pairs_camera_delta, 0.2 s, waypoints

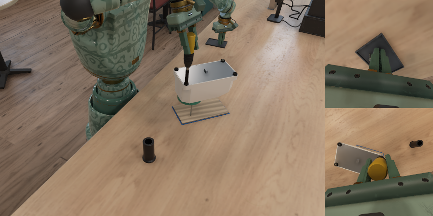R 92 -194 890, 25 86 44, -67 48 -56, 32. L 337 -382 1594, -1 75 66, -94 21 -26, 3. Base. Camera 786, 1 -75 -66

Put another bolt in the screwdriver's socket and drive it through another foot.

R: position x=+0 y=-14 z=-12 rotation rx=+0.3 ry=+0.1 rz=+0.0 grip=-10 | L: position x=-2 y=-6 z=-19 rotation rx=-1.2 ry=-3.7 rz=-1.9 grip=-2 | base forward=+0 left=+0 turn_left=+0.0
